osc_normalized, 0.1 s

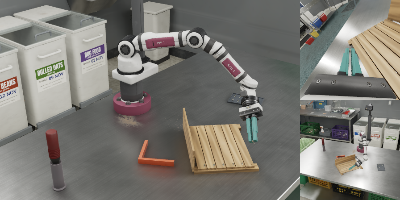R 607 17 64, 53 -70 -48, -83 -33 -44, 6. Camera 1293 -1259 952, -61 65 -45, 74 67 -3

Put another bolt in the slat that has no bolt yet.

[0.033, -0.053, 0.005, -0.077, 0.058, 0.055, 1.00]
